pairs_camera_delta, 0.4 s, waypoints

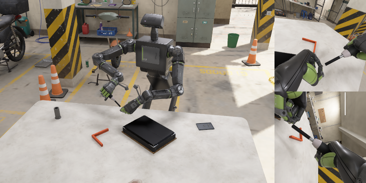R -257 57 1964, -65 75 10, -2 11 -99, 0, tips 35 62 103, 20 36 69, 5 34 70, -9 31 65, -22 31 61. L -112 129 1957, -61 30 74, 55 -51 66, 0, tips 18 -40 106, 19 -52 108, 7 -45 63, -10 -43 56, -22 -42 51. Base. Camera 1147, -1 -88 -47

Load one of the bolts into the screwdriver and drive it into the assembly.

R: position x=+3 y=+1 z=-1 rotation rx=+0.0 ry=+0.1 rz=-0.2 thumb thumb_x=+0 thumb_y=+3 thumb_z=-2 index index_x=+0 index_y=+10 index_z=-8 middle middle_x=+0 middle_y=+11 middle_z=-13 ring ring_x=+0 ring_y=+11 ring_z=-16 little little_x=+2 little_y=+9 little_z=-10 | L: position x=+0 y=+0 z=+0 rotation rx=+0.0 ry=-0.1 rz=-0.1 thumb thumb_x=+3 thumb_y=-17 thumb_z=-12 index index_x=+4 index_y=+16 index_z=-12 middle middle_x=+0 middle_y=+0 middle_z=+0 ring ring_x=+0 ring_y=+0 ring_z=+0 little little_x=+0 little_y=+0 little_z=+0 | base forward=+0 left=+0 turn_left=+0.0
